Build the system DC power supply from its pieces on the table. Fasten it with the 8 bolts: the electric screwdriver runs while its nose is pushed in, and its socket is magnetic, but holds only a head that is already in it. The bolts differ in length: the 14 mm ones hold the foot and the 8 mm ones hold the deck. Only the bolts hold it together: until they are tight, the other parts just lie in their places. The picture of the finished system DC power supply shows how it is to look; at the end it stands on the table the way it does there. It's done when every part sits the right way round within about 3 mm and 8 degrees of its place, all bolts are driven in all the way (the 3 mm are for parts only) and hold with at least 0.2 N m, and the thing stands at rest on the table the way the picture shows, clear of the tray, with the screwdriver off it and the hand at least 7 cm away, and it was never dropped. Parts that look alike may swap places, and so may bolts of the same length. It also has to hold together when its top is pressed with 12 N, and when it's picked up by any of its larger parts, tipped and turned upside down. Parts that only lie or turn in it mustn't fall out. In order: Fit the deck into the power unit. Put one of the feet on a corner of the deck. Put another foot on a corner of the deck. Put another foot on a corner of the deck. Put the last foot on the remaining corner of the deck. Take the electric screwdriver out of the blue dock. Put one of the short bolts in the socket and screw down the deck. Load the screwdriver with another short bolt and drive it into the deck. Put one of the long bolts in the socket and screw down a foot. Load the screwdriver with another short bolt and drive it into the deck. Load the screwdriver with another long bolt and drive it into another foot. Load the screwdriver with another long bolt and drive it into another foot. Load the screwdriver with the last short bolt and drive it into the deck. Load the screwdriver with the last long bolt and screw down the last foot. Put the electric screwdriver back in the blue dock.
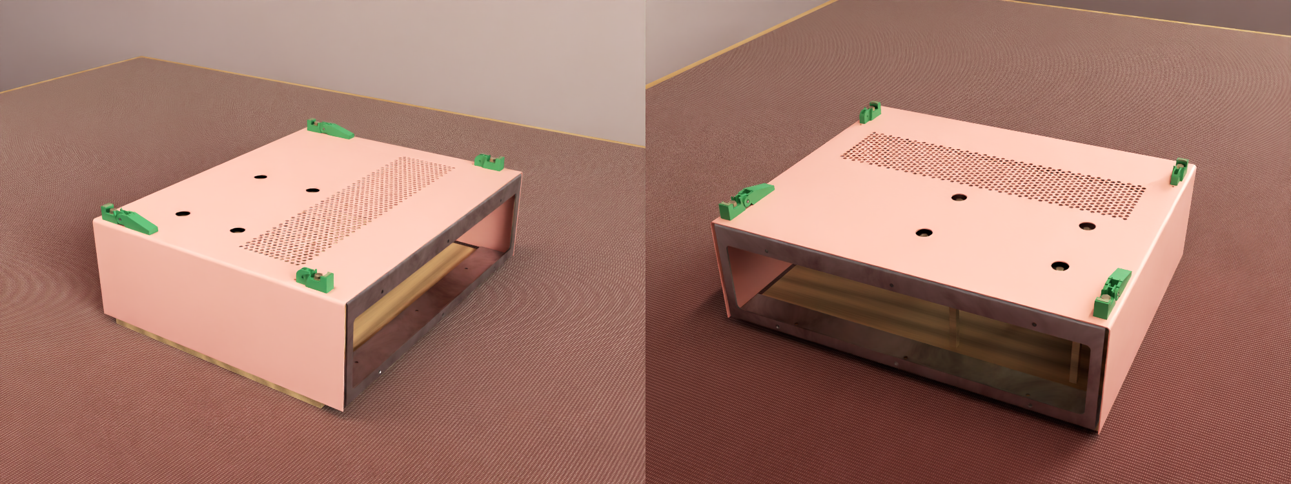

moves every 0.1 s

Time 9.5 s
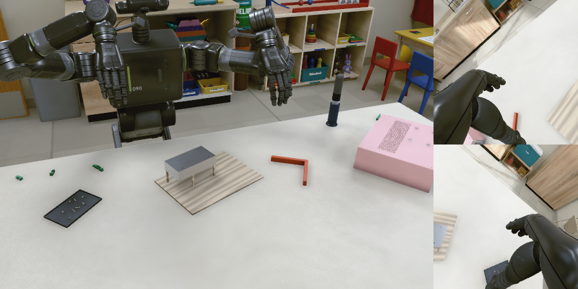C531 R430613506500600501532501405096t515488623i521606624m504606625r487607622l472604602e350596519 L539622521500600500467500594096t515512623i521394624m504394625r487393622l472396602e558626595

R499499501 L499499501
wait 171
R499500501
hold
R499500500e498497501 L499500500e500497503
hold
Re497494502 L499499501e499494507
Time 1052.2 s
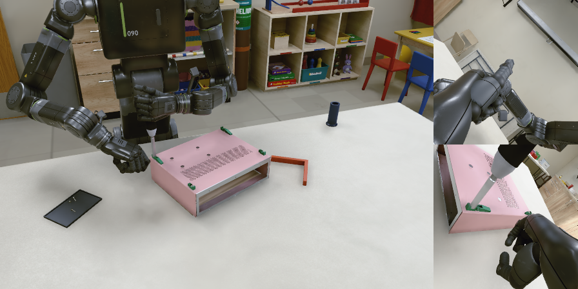C531 R436674490515599496599485495004t517533606i518561607m507543574r490541566l479539560e346634537 L435623517403493522521512597000t566405580i522459577m505466569r489469568l471454576e507650602

hold
hold
hold
hold
hold
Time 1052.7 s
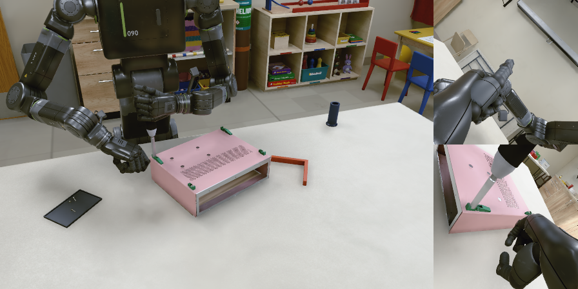C531 R436674490515599496599485495004t517533606i518561607m507543574r490541566l479539560e346634537 L435623517403493522521512597000t566405580i522459577m505466569r489469568l471454576e507650602

hold
hold
hold
hold
hold
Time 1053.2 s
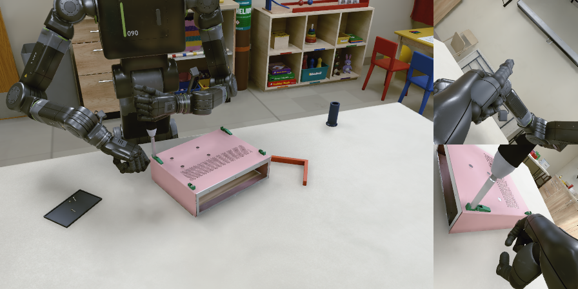C531 R436674490515599496599485495004t517533606i518561607m507543574r490541566l479539560e346634537 L435623517403493522521512597000t566405580i522459577m505466569r489469568l471454576e507650602

hold
hold
hold
hold
hold
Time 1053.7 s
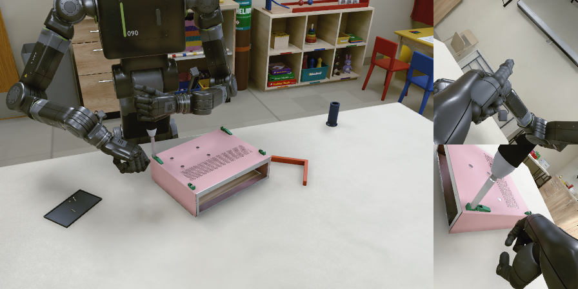C531 R436674490515599496599485495004t517533606i518561607m507543574r490541566l479539560e346634537 L435623517403493522521512597000t566405580i522459577m505466569r489469568l471454576e507650602

hold
hold
hold
hold
hold
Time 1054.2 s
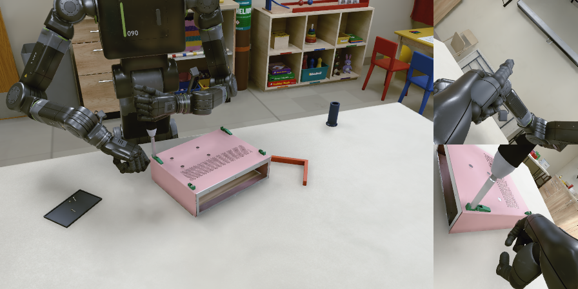C531 R436674490515599496599485495004t517533606i518561607m507543574r490541566l479539560e346634537 L435623517403493522521512597000t566405580i522459577m505466569r489469568l471454576e507650602

hold
hold
hold
hold
hold
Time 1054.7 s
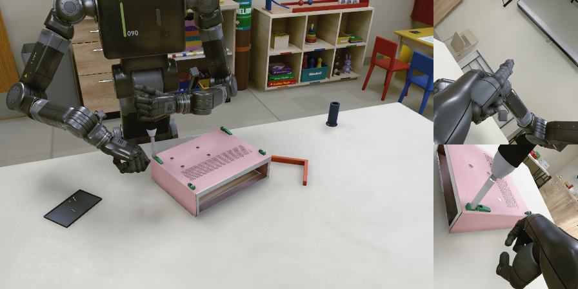C531 R436674490515599496599485495004t517533606i518561607m507543574r490541566l479539560e346634537 L435623517403493522521512597000t566405580i522459576m505466569r489469568l471454576e507650602

hold
hold
hold
hold
hold
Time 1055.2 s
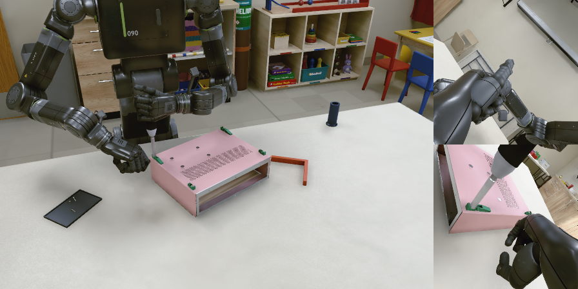C531 R436674490515599496599485495004t517533606i518561607m507543574r490541566l479539560e346634537 L435623517403493522521512597000t566405580i522459576m505466569r489469568l471454576e507650602

hold
hold
hold
hold
hold
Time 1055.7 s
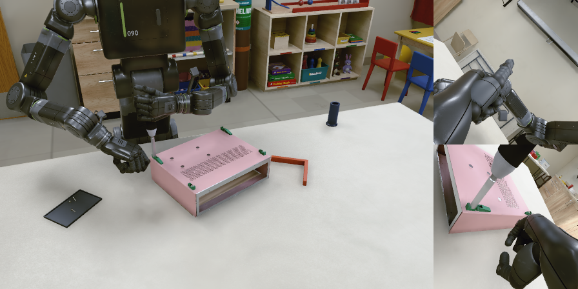C531 R436674490515599496599485495004t517533606i518561607m507543574r490541566l479539560e346634537 L435623517403493522521512597000t566405580i522459576m505466569r489469568l471454576e507650602

hold
hold
hold
hold
hold
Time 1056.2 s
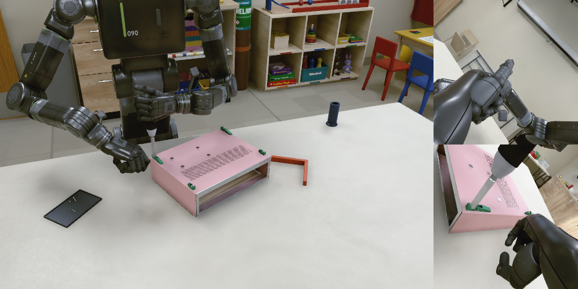C531 R436674490515599496599485495004t517533606i518561607m507543574r490541566l479539560e346634537 L435623517403493522521512597000t566405580i522459576m505466569r489469568l471454576e507650602

hold
hold
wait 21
R498500499500503500500 L501498500
R494501498501507500500 L501491501
R489502497501513500500 L506481500
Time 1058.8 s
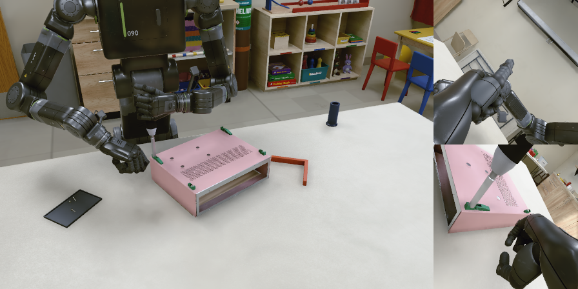C531 R435674489515599496598485490004t517533606i518561607m507543574r490541566l479539560e345634538 L435622517403493522521511597000t566405580i522459576m505466569r489468568l471454576e507650602

R485503496502517500500 L514471497501498501500
R483503496502519500500 L528473493501496500500
R484504496502520500500 L543484489502494499500
R484504495502520500500 L554493486503493499500
R484503495501520500500 L558495486502492498500
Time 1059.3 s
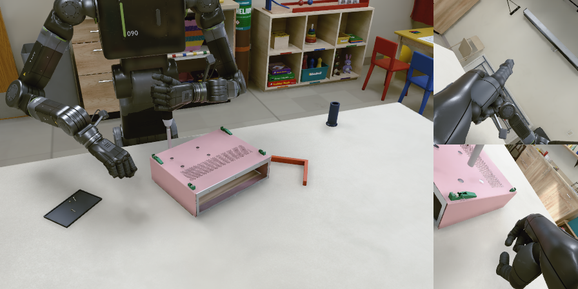C531 R427676487513599495590486458004t517533606i518561607m507543574r490541566l479539560e340636547 L451613512401492514514508599000t566405580i522459576m505467569r489469567l471454576e517647601

R483503495501520500500 L558496486502492498500
R483503495502520500500 L557496485502493498500
R483504494502520500500 L556496485502493498500
R483503494502520500500 L554496485502493498500
R482503494502520500500e513512523 L555497485503492498500
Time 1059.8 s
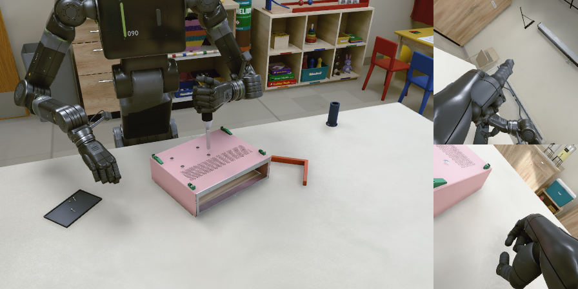C531 R419678485512599494569487429004t517533606i518561607m507543574r490541566l479539560e341640558 L480612504400494501501504600000t566405580i522459576m505467569r489469567l471454576e528642602

R482503494502520500500 L555497486503492497500
R483504495502521500500 L554497486502492497500
R483504496502521501500 L552496486502493498500
R482504496502520501500 L544497488502494498500
R482504496502520500500 L534496492502495498500
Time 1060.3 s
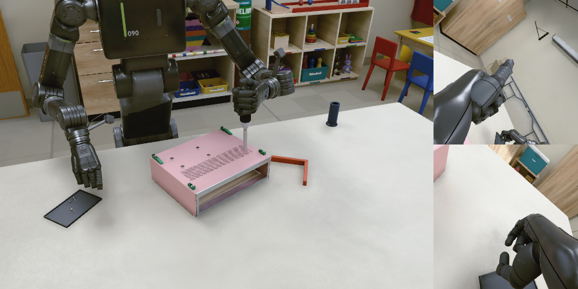C531 R410680482510599494539490408004t517533606i518561607m507543574r490541566l479539560e349645568 L507611497401497488488500599000t566405580i522459576m505467569r489469567l471454576e536636600

R482504495502520500500 L520497495
R483504495502520500500 L508498498
R482504495502520501500 L501499500
R482504495502520501500
R482504495502520500500
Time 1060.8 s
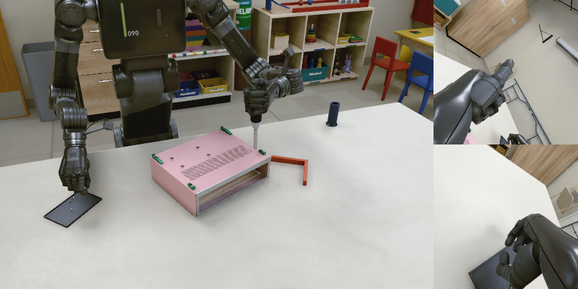C531 R401682480508600494504494400004t517533606i518561607m507543574r490541566l479539560e360649574 L512610496401498485485499599000t566405580i522459576m505467569r489469567l471454576e538634599

R482503495502520500500e509503499
R482503495502520500500e504501495
R482503493501519500500e503501493
R485503494501517500500e504501493
R488502496501513500500e501500492
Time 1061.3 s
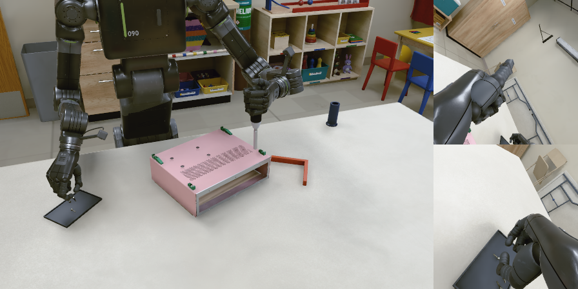C531 R393684477507600495471497404004t517533606i518561607m507543574r490541566l479539560e363650572 L512610496401498485485499599000t566405580i522459576m505467569r489469567l471454576e538634600

R493500498501508500500
hold
R499500500
hold
R499499500
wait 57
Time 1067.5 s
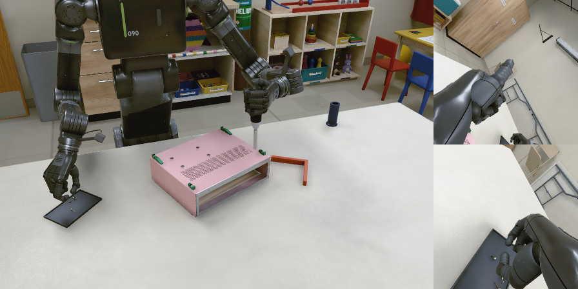C531 R391685476506600495464498407004t517533606i518561607m507543574r490541566l479539560e363650571 L512610496401498485485499599000t566405580i522459576m505467569r489469567l471454576e538634600

R499506500500501500500
R499517500
R499526500500502501500
R498529500500502501500e500500501
R499525500e495499499
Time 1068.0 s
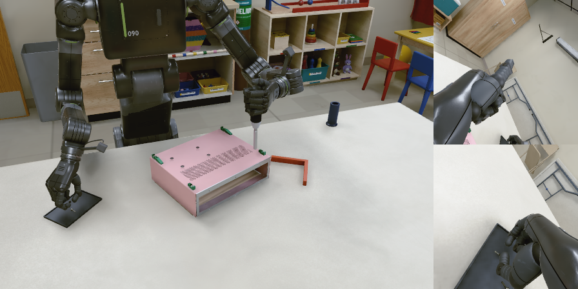C531 R391694476505600495462498408004t517533606i518561607m507543574r490541566l479539560e365651572 L512610496401498485485499599000t566405580i522459576m505467569r489469567l471454576e538634600

R499519500
R499511500 L499498500
R500505501
hold
hold
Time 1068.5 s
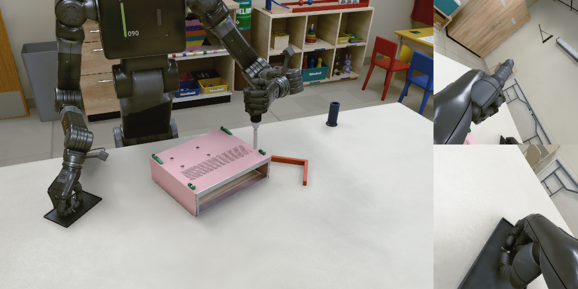C531 R391699476505600495462497408003t517534606i518561607m507543574r490541566l479539560e364650572 L512610496401498485485499599000t566405580i522459576m505467569r489469567l471454576e538634599

R499500500
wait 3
R500501500
hold
Rt500502501i500498501
Rt500504501i500496501
Ri500495500
Ri501495500
Rt500502500i501495500
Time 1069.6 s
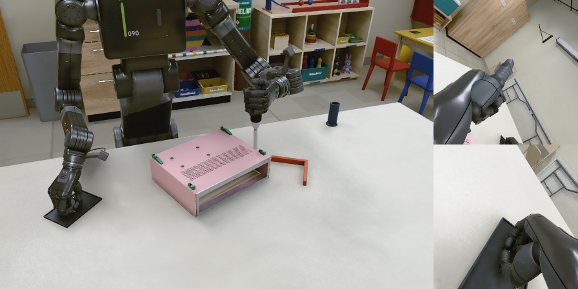C531 R391699476505600495462497408000t517537606i519556608m507543574r490541566l479539560e364650572 L512610496401498485485499599000t566405580i522459576m505467569r489469567l471454576e538634599

Ri501495500
R499500501t500502500
Rt500503500
Rt500500499i500499499r500500499
Rt500501498i500497498m500500497r500500497l500500498
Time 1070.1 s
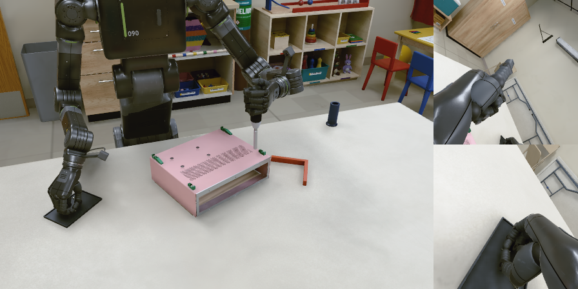C531 R391699476505600495462497408000t517539606i519552608m507543574r490541566l479539560e364650572 L512610496401498485485499599000t566405580i522459576m505467569r489469567l471454576e538634599

Rl500500497
Rt500503499m500500497r500500497e522504508
R500500500m500500497r500500497l500500497
Rt500502500m500500497r500500497l500501498
R499501500m500500497r500501498e494499498
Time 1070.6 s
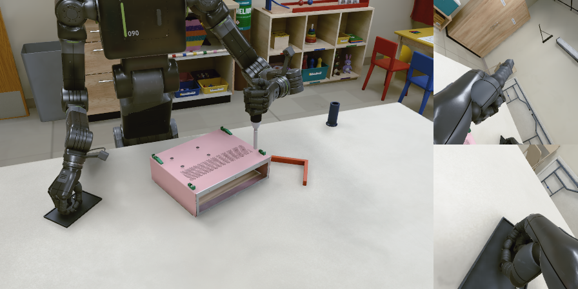C531 R391699476505600495462498408000t517539606i519552608m507544569r490541561l479539555e369651574 L513610496401498485485499599000t566405580i522459576m505467569r489469567l471454576e538634599

R499502500t501501500
Rm499500500
Ri500498500r500500501
Rt500501500i500499500m500500501l500500501
R499499500m500500501e496499498
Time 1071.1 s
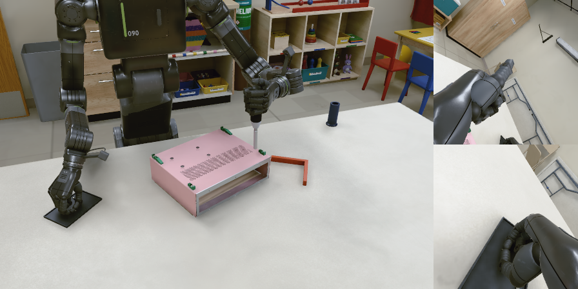C531 R391699476505600495462497408000t518539606i519551607m506544568r490541561l479540555e368651574 L512610496401498485485499599000t566405580i522459576m505467569r489469567l471454576e538634599

R499495500e492499496
R499490500502501502500m500500501e491498492
R500486499503501505500m500500501r500500501e493498487
R500488499503500505500
R500494499m500500501
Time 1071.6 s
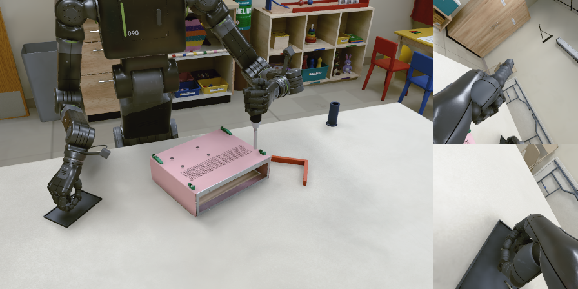C531 R391695476500600498461498408000t518539606i519552608m506543569r490541562l479540556e365650570 L512610495401498485485499599000t566405580i522459576m505467569r489469567l471454576e538634599

hold
hold
hold
R499499500
hold
hold
Rl500500501
hold
hold
hold
hold
hold
hold
hold
hold
hold
Ri500498499
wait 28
R501497497500497501500
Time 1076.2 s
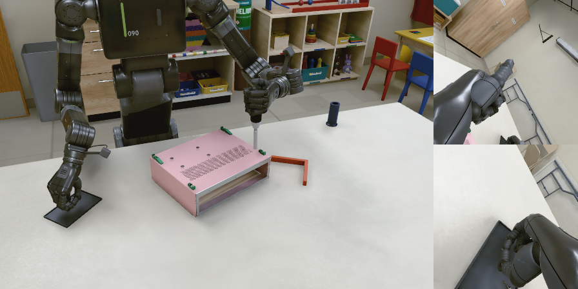C531 R391695476500600499461499408000t518539606i519552608m507543570r490541563l478540557e365650569 L512610495401498485485499599000t566405580i522459576m505467569r489469567l471454576e538634599

R502492492500493501500
R504486486499488501500
R505482482499484501500
R507479481499482502500
R507477481499481502500
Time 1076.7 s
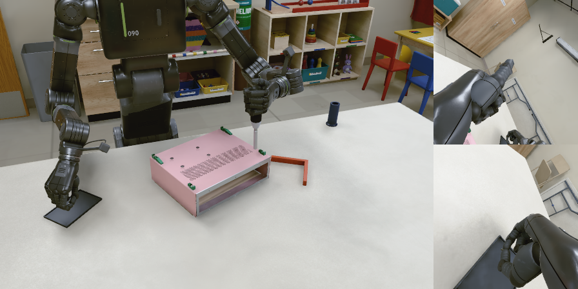C531 R393688469497600497482497402000t518539606i519552608m507543570r490541563l478540557e359648562 L512610495401498485485499599000t566405580i522459576m505467569r489469567l471454576e538634599

R508475483499480502500
R510474485499480502500
R511473487498480502500
R512473488498481502500
R512472490499481502500
